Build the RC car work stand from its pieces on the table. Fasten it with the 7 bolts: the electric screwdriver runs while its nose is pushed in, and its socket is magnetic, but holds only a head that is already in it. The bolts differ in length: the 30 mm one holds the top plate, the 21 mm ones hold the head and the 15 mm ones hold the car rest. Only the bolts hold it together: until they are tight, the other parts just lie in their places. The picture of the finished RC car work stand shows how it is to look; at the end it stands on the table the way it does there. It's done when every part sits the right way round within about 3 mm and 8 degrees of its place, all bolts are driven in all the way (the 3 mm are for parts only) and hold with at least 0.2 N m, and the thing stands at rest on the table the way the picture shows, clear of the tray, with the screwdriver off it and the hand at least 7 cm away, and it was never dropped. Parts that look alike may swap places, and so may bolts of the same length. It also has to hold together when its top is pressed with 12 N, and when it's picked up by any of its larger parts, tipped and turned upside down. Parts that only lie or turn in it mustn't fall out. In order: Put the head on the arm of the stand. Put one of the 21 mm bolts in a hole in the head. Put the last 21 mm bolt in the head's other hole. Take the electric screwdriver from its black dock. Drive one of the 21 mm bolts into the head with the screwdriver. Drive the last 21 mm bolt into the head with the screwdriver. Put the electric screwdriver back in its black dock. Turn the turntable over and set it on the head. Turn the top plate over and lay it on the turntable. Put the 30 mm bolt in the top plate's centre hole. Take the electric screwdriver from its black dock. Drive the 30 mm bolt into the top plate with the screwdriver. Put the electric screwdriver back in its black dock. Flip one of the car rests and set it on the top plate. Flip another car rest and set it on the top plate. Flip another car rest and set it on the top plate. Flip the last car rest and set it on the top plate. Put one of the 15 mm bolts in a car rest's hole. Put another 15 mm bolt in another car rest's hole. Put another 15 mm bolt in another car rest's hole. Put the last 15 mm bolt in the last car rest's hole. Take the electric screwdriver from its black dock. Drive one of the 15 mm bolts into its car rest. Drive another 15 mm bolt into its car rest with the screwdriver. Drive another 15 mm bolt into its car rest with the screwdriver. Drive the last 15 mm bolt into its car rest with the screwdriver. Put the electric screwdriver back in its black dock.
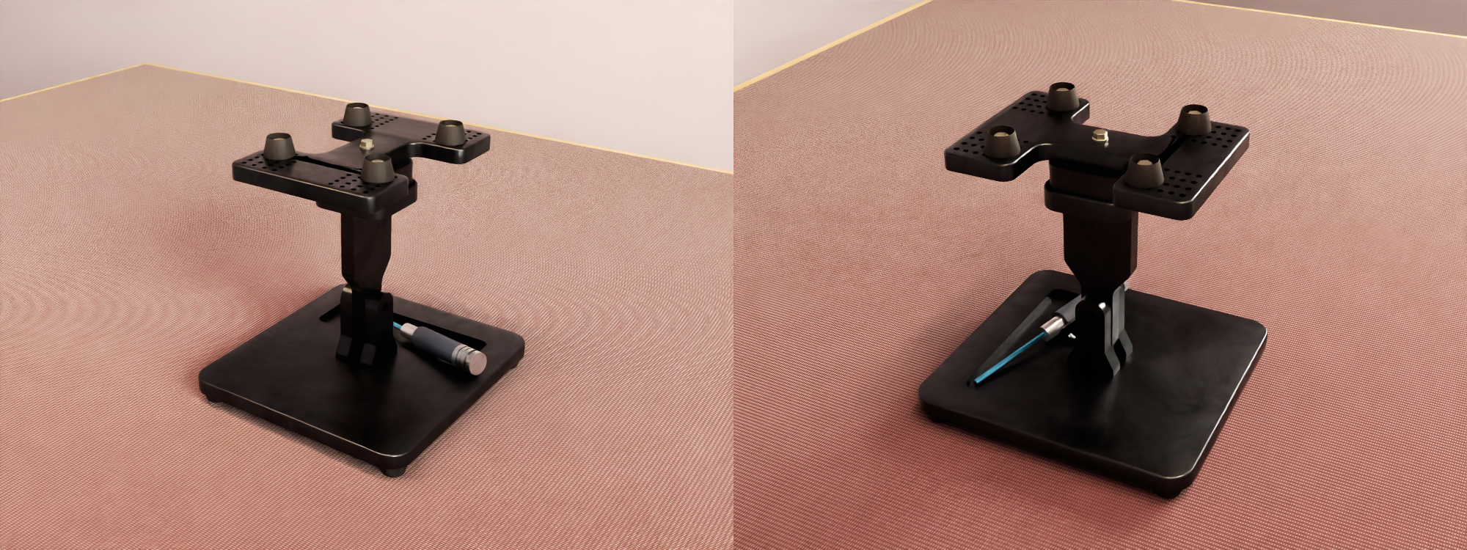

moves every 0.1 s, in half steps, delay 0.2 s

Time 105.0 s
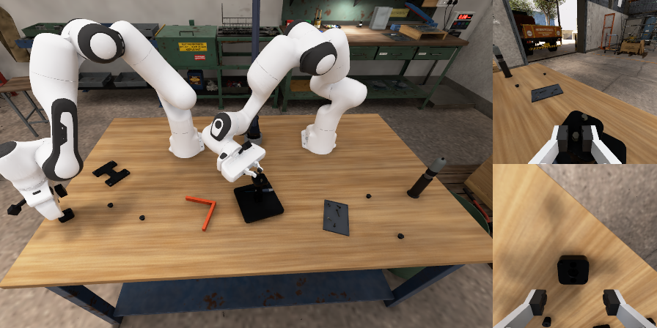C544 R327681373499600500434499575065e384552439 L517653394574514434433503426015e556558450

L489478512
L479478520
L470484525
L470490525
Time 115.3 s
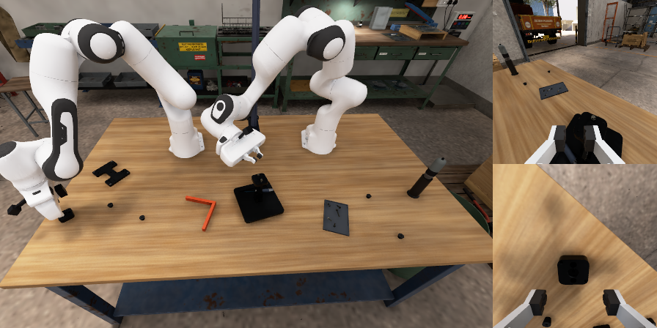C544 R327681373499600500434500575065e384552438 L516642402572523435433502426020e562549456

L601480498526498533504
L602486497526496533500
L602488497524494534503
L604490497522494535500
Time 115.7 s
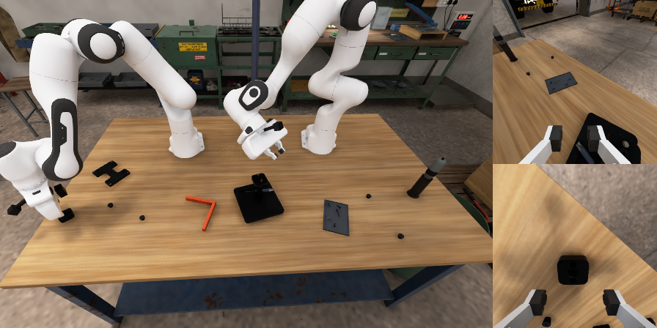C544 R327681373499600500434499575065e384552439 L538637402564551442433501426028e584533472

L604490497520492533504
L604492495520490533500
L604492495517488532503
L604492495515486531500
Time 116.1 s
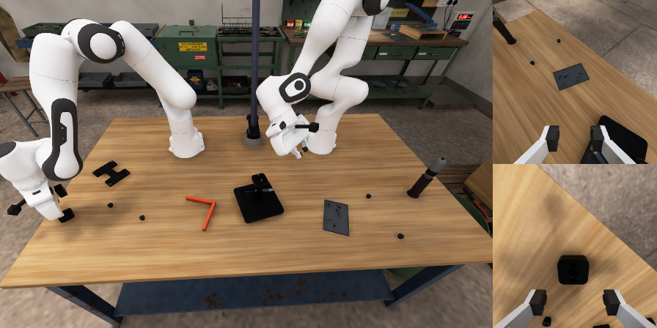C544 R327681373499600500434500575065e384552439 L560635402551572454436496423035e601529493

L602494497515484531504
L605494498512480530500
L605494498511478528503
L603494499509476527500
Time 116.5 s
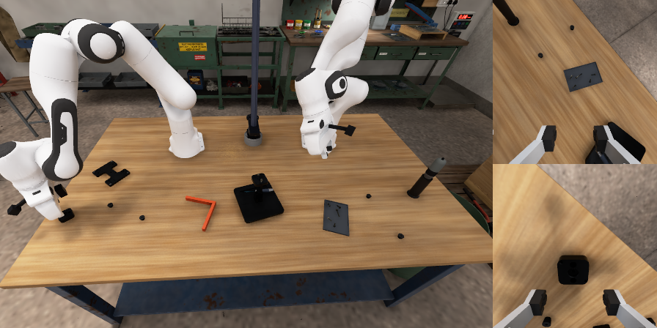C544 R327681373499600500434499575065e384552439 L582633401537587467446492416042e613531507

L601494500508472525504
L603494499508468523500
L606496500507466521503
L606496500506462517500
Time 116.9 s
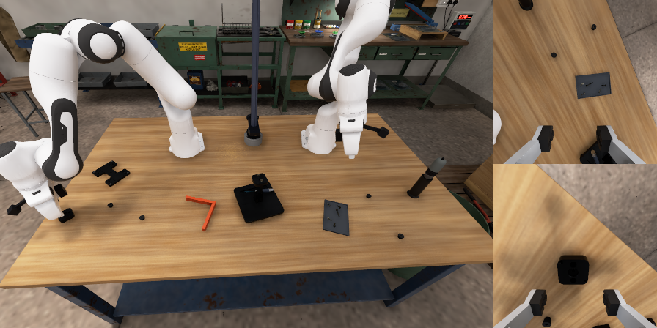C544 R327681373499600500434499575065e384552439 L603632401523595479464488407049e620535516

L605496498505460515504
L604496501505458515500
L604496503504454513500
L604498503504452511500
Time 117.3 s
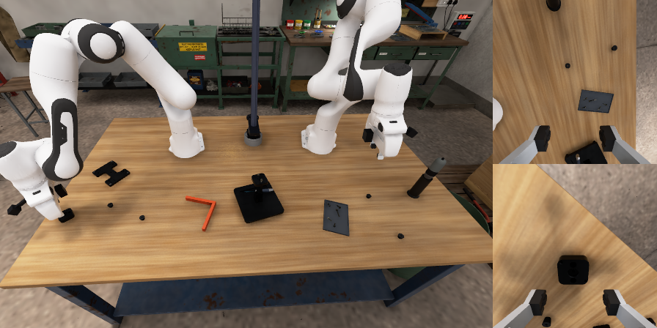C544 R327681373499600500434499575065e384552439 L625631401514598488492489401056e620536517

L604498503504450511504e501490470
L606498502503448509500
L606500502503446508500
L605502505504446505500
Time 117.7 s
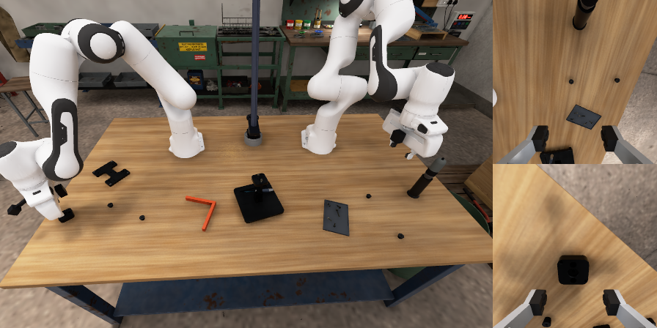C544 R327681373499600500434499575065e384552439 L647631402506600494528492404060e620534513

L605502505504444505500
L605502505504442505500
L602504504503442503500
L592506503503450503500
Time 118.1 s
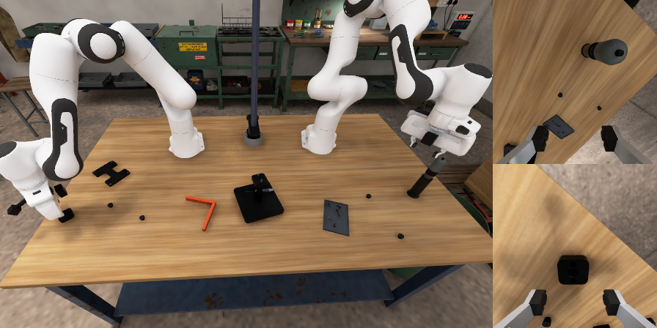C544 R327681373499600500434499575065e384552439 L669631403502600497563497423060e620531503

L579508503503458501500
L558508502502470499500
L536508501502482499500
L516504499502492499500
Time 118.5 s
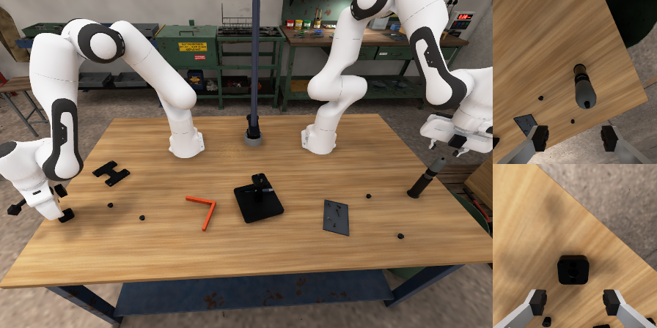C544 R327681373499600500434499575065e384552439 L686632404500600500585500447060e620530490

L504502499
L499500498499500498500
hold
hold
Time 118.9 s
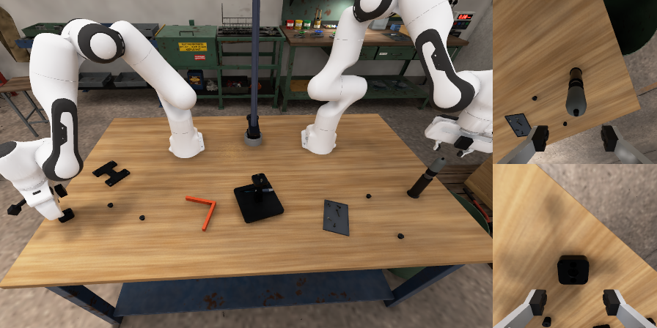C544 R327681373499600500434499575065e384552439 L691633404500600501589501455060e621530485

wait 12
L500506500
L502514499
L502530499
L502542499
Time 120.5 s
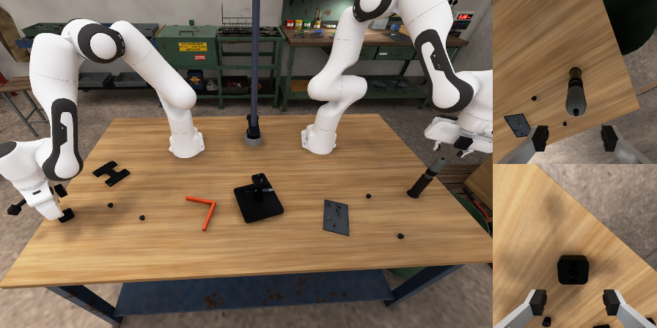C544 R327681373499600500434499575065e384552439 L691633404500600500589500454060e621530485

L500550500
L500548500
L500540500
L500530500
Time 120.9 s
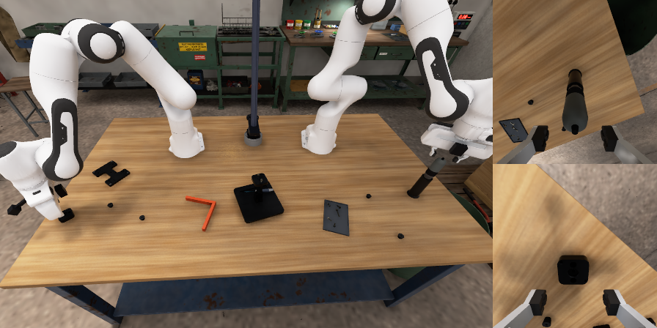C544 R327681373499600500434499575065e384552439 L691641404500600501589500454060e621530478

L500520500
L500512500
hold
hold
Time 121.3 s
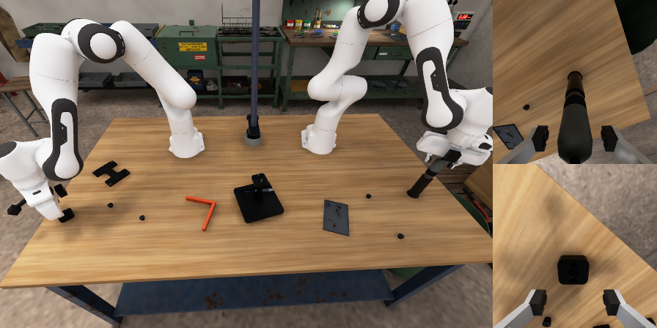C544 R327681373499600500434499575065e384552439 L691648404500600500589500454060e621531472

L500500500500500500460
L500500500500500500460
L500500500500500500460
L500500500500500500460
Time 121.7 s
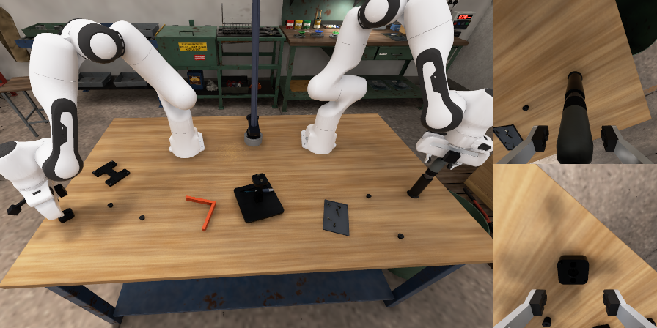C544 R327681373499600500434499575065e384552439 L691649404500600500589500454055e621531471

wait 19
L500498500
L500490500
L501476502
L502454499
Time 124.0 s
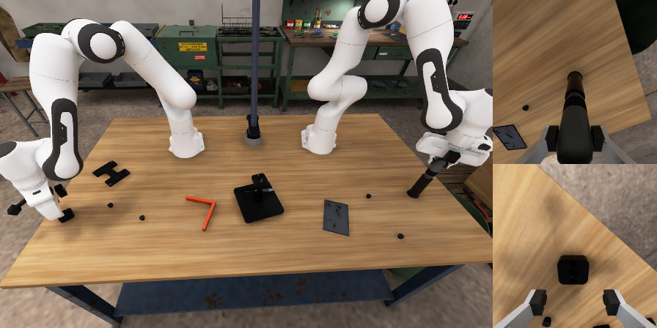C544 R327681373499600500434499575065e384552439 L691649404500600500589500454036e621531471

L502436499
L500422500
L498414501
L493412498
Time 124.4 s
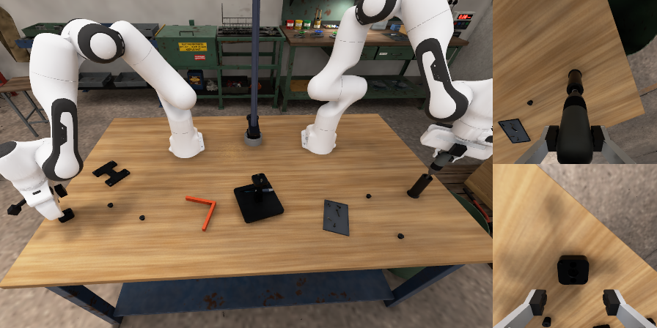C544 R327681373499600500434500575065e384552439 L691639404500600501589500454036e621530479

L486414496
L469424496
L450434496
L429452494
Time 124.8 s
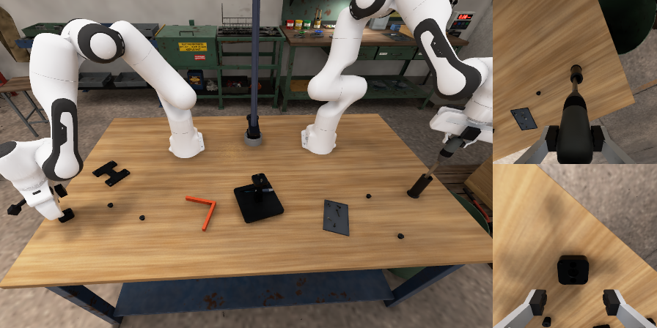C544 R327681373499600500434500575065e384552439 L689621403501600500589499455036e620530492

L413464493e494510557
L403474493
L401478493
L399482494
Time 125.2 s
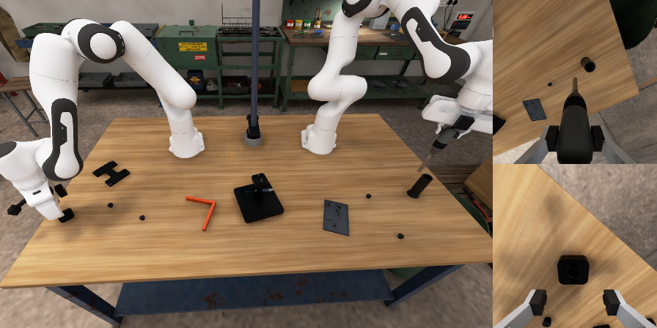C544 R327681373499600500434500575065e384552439 L674612402501600500589500455036e618531503

L399484494
L397488495
L397490495
L399490494
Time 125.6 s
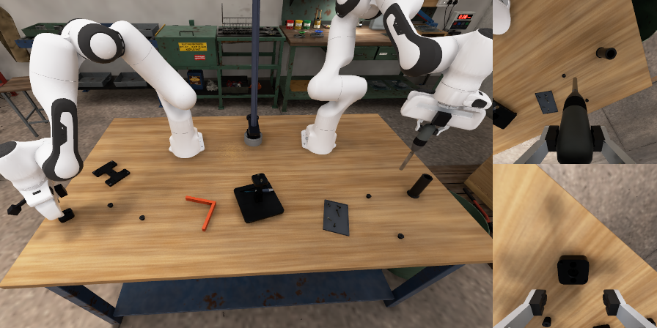C544 R327681373499600500434500575065e384552439 L653608401501600500589500455036e616533513

L398488492
L396488493
L396488493
L396490491
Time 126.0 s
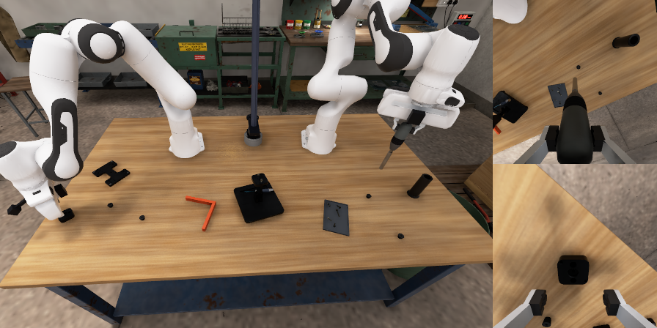C544 R327681373499600500434500575065e384552439 L634607400501600500589500455036e614535517

L394492491
L394492493
L395492495
L396494493
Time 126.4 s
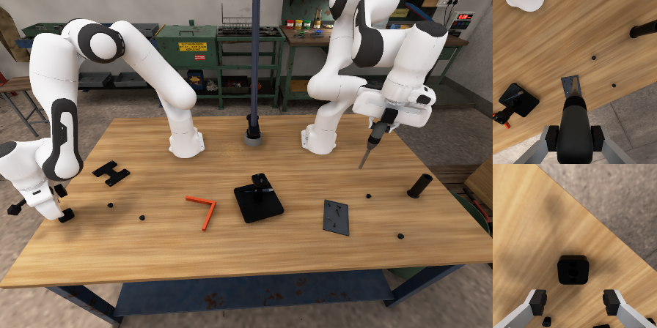C544 R327681373499600500434499575065e384552439 L610605399501600500589500455036e614535518

L396494493
L396494493
L396494493
L396494493
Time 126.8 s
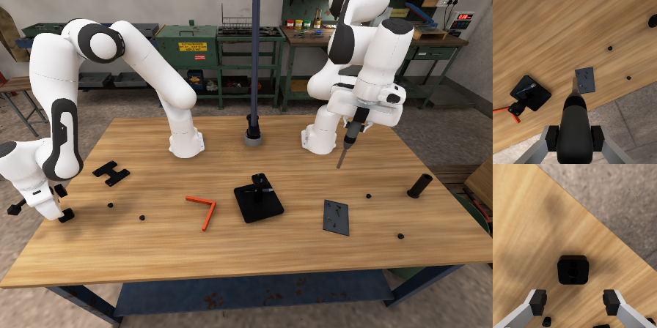C544 R327681373499600500434499575065e384552439 L589603397501600501589500455036e613534514

L398496492
L398498492
L398498492
L398498492
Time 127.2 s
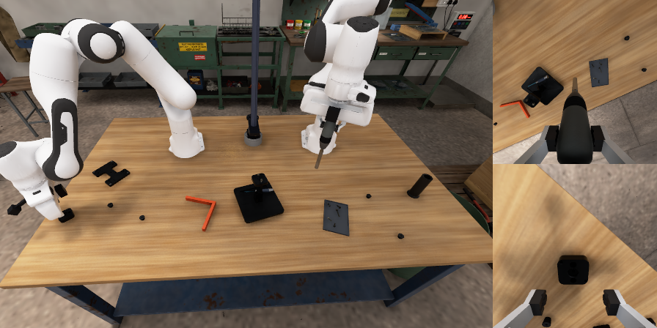C544 R327681373499600500434499575065e384552439 L568603396501600500589500455036e611531508

L399498494
L397500495
L396502493
L397506495
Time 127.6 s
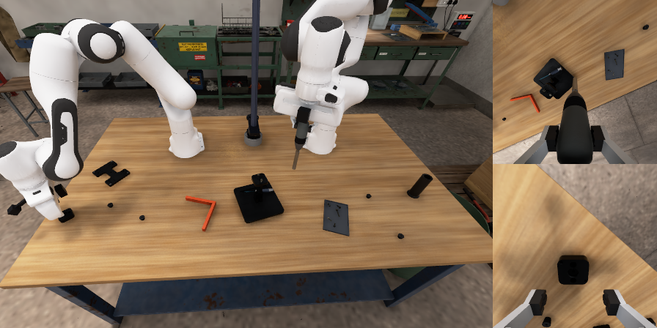C544 R327681373499600500434499575065e384552439 L546602395501600501589500455036e606529498

L401508495
L412508496
L427510495
L450510496
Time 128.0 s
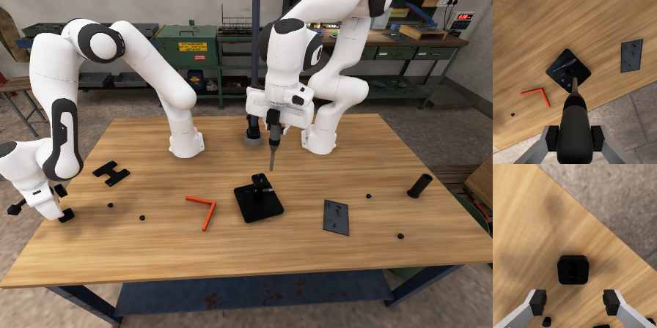C544 R327681373499600500434499575065e384552439 L525604393501600501589500455036e600529487

L470508498
hold
hold
L499498498
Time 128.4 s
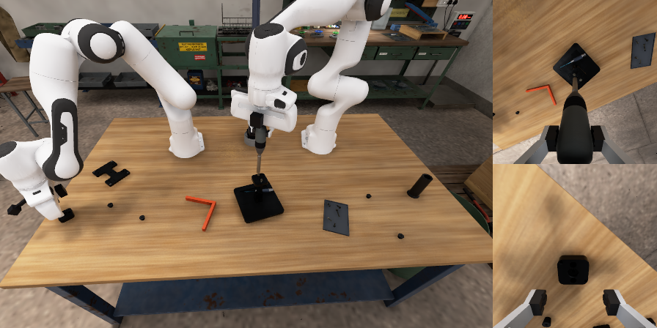C544 R327681373499600500434499575065e384552439 L516606393500600501589500454036e595530480

hold
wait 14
L501500502
L503502503
L504506507
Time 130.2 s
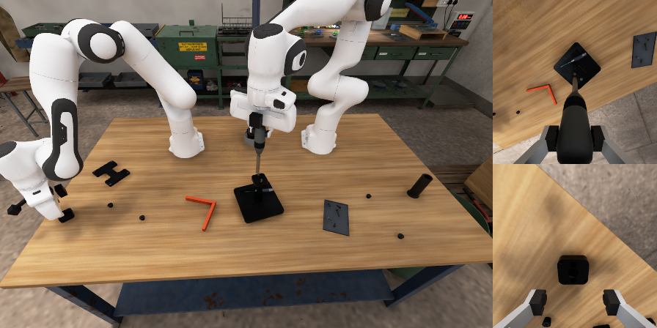C544 R327681373499600500434499575065e384552439 L516606393500600500589500454036e595530479

L505512509
L504516511
L503512508
L501506504
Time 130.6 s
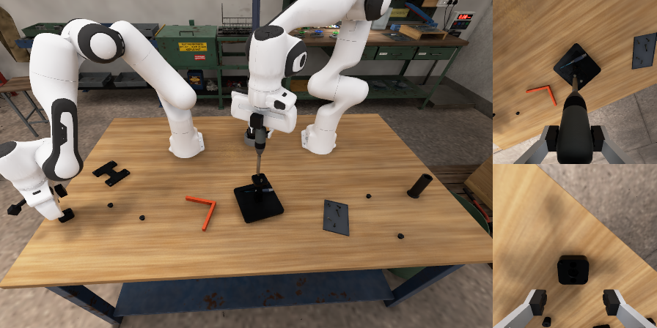C544 R327681373499600500434500575065e384552439 L516608394500600501589500454036e596530480

hold
hold
hold
hold
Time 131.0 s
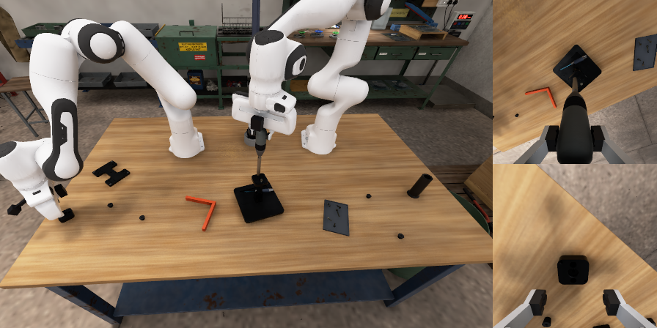C544 R327681373499600500434499575065e384552439 L517610395500600501589500454036e596530481

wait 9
L500500500
L500502500
L500504500
hold
L500502500
hold
hold
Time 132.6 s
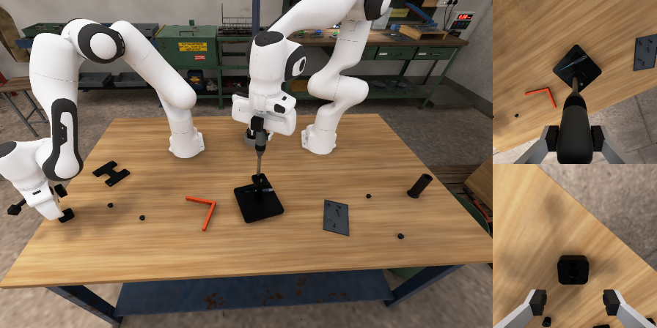C544 R327681373499600500434499575065e384552439 L517611395500600500589500454036e596530481

hold
L500504500
L500502500
hold
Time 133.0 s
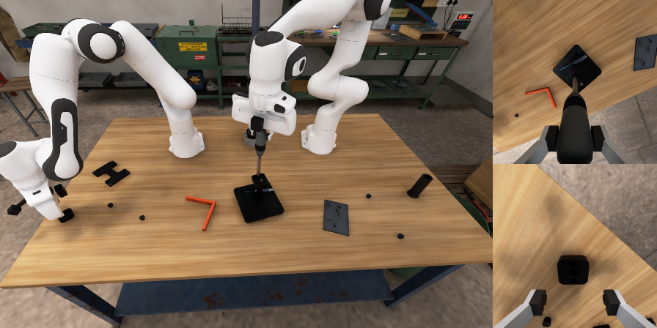C544 R327681373499600500434499575065e384552439 L517611395500600500589500454036e596530481

hold
hold
hold
hold
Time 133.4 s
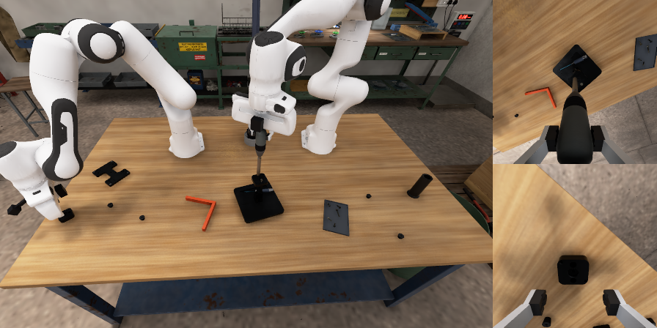C544 R327681373499600500434499575065e384552439 L517611395500600500589500454036e596530481

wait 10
L500504500
L500506500
hold
L500506500
L500508500
hold
hold
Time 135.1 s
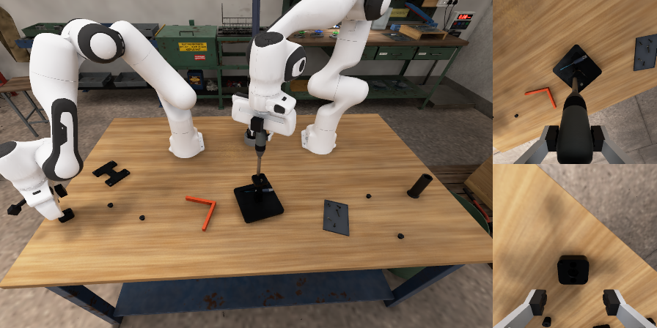C544 R327681373499600500434499575065e384552439 L517611395500600500589500454036e596530481

L502508499
L500506500
hold
hold
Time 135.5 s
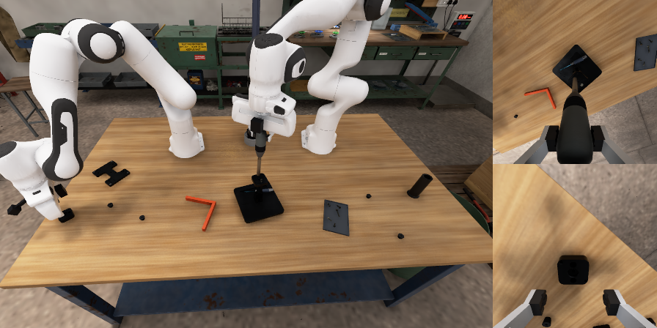C544 R327681373499600500434499575065e384552439 L517612395500600501589500454036e596530480

hold
L500506500
hold
hold
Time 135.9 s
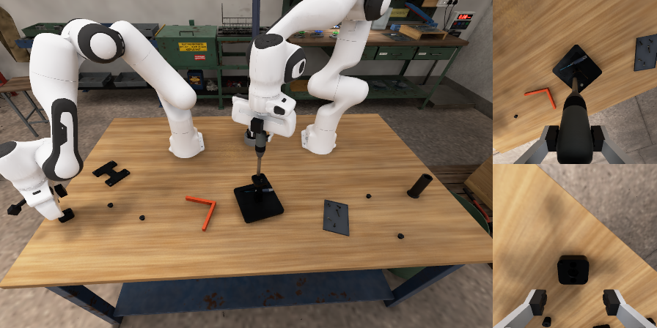C544 R327681373499600500434499575065e384552439 L517612395500600501589500454036e595530480

L500506500
hold
hold
hold
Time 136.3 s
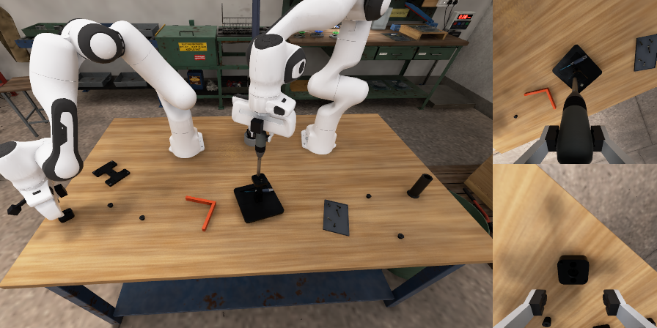C544 R327681373499600500434499575065e384552439 L517612395500600501589500454036e595530480

hold
hold
hold
L500506500
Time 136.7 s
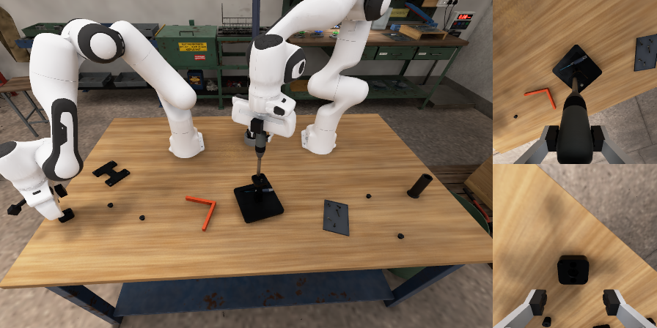C544 R327681373499600500434499575065e384552439 L517612395500600501589500454036e595530480

L500508500
hold
hold
hold
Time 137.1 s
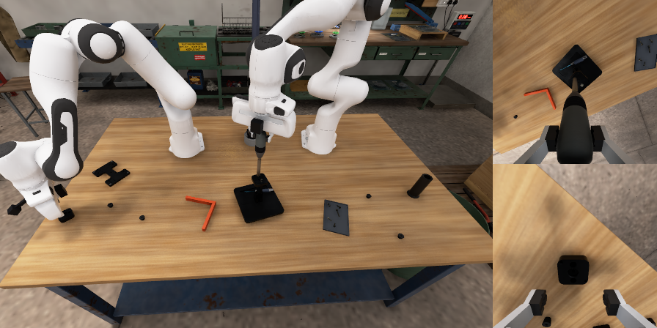C544 R327681373499600500434499575065e384552439 L517612395500600501589500454036e595530480

L500508500
hold
hold
hold
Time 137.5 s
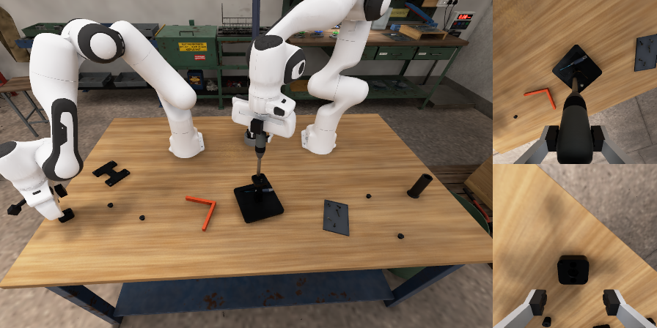C544 R327681373499600500434499575065e384552439 L517613395500600501589500454036e595530480

hold
hold
hold
L500508500
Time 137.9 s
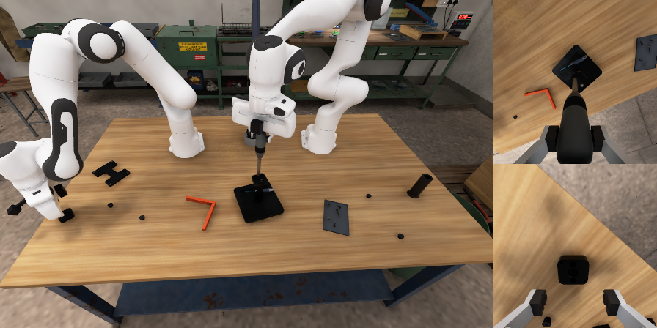C544 R327681373499600500434499575065e384552439 L517613395500600501589500454036e595530480

L500510500
hold
hold
L501508502
